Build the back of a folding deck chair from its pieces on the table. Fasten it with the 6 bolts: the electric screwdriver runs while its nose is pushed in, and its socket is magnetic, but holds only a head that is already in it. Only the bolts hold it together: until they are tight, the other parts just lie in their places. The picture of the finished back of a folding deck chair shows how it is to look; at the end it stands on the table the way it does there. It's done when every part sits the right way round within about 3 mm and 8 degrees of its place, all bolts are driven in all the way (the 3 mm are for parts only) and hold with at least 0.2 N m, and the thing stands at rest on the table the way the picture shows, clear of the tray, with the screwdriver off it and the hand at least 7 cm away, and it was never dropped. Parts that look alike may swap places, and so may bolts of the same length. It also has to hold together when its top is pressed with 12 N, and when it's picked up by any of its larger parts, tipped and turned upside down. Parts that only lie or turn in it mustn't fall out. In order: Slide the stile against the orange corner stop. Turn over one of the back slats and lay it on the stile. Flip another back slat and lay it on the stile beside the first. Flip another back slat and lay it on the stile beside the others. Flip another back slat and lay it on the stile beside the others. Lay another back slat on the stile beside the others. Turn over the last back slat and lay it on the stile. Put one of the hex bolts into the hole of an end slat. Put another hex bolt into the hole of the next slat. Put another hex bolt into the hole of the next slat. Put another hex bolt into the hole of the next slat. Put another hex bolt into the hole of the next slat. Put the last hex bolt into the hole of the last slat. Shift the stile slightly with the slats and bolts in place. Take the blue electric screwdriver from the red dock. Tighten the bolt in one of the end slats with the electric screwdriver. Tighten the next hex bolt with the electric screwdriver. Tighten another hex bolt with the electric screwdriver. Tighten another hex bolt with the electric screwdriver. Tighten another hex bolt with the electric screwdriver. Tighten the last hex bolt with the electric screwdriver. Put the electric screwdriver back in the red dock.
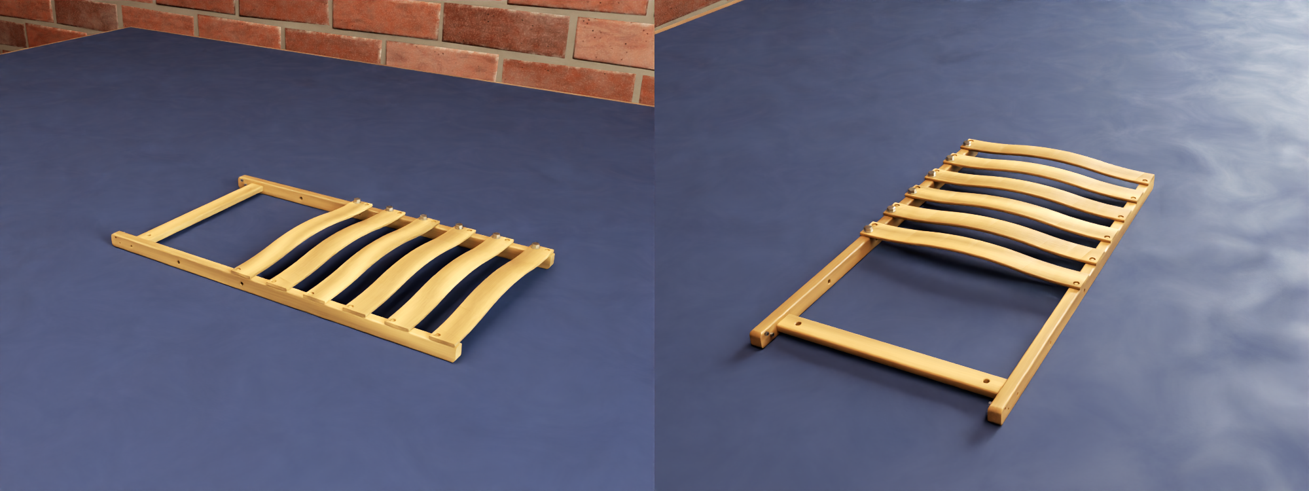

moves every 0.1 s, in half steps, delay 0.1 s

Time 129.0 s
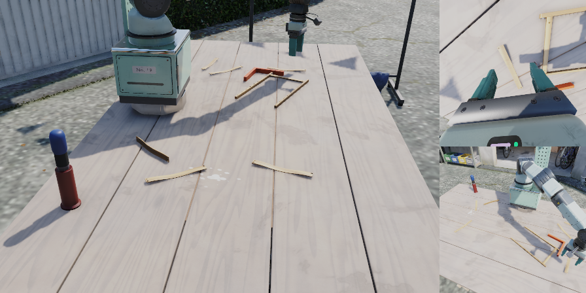C529 R578640702500600497456497410070e526552648

R501518513506474500500
R501516507503484500500
hold
R500502500
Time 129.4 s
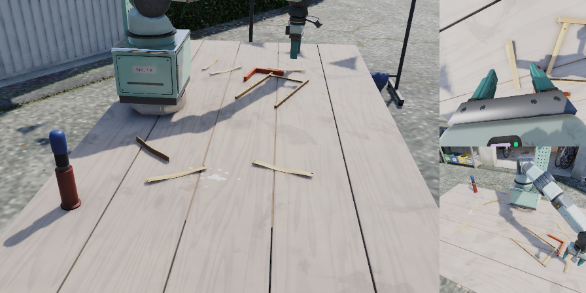C529 R578643705500600500471500404070e526556649

hold
hold
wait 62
R500500500500500500462
R494494503497500494500
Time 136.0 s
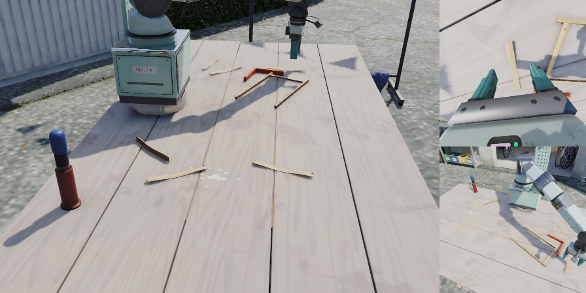C529 R578643705500600500471500404070e526556649

R487488507493500487500
R473490513489500480500
R459500516486500475500
R451510519486500472500
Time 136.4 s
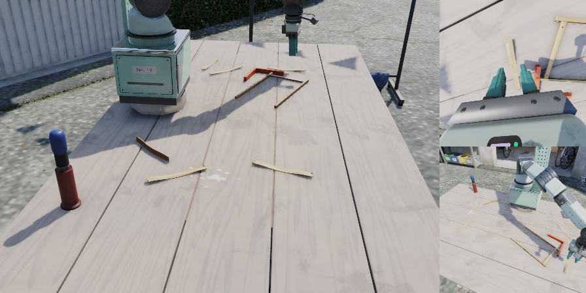C529 R575642706508600495471498404032e524550651

R449516517489500469500e461456545
R452522514490500468500
R455528514491500469500
R460528511493500470500
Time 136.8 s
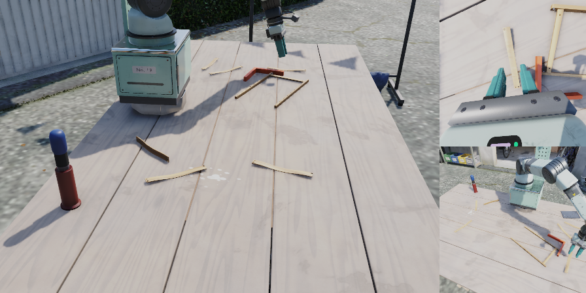C529 R565645710530595487470496405032e516540660

R463526509493500470500
R469520509494500472500
R476518507497498475500
R484516504497498480500
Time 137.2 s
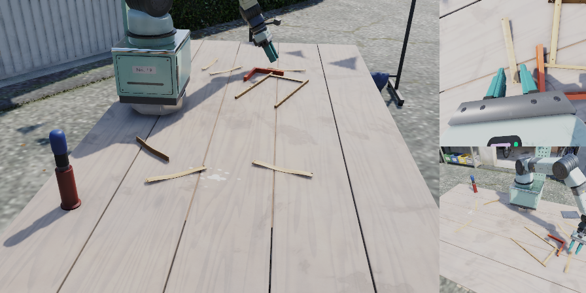C529 R558650712549585483470498405032e505539673

R490516504497500486500
R497510503500500492500
R499504501
hold
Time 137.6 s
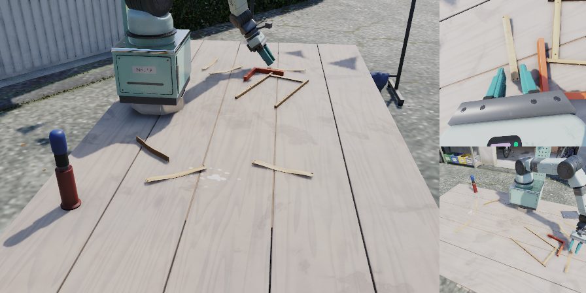C529 R555653713559579482471500404032e499542679

hold
hold
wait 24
R500506500
R500514500
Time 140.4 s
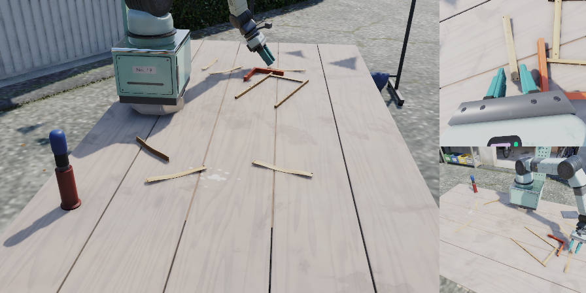C529 R555653713559579483471501404032e499541679

R500520500499500499500
R501518499
R500514500
hold
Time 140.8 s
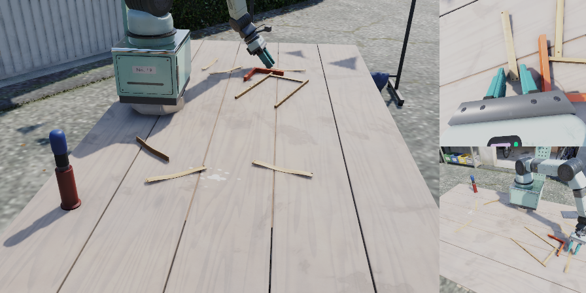C529 R555657713559578482471500404032e499544680

R500502500
R500500500500500500495
hold
hold
